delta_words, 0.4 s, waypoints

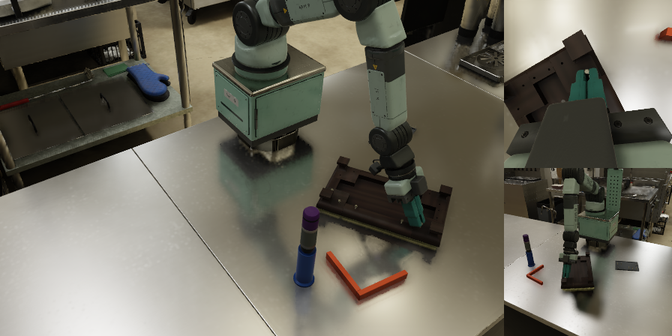R 395 829 775, 36 86 -36, -70 0 -71, 6. Camera 882, 0 65 76, 100 0 0

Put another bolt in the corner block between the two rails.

R right 0 open 15
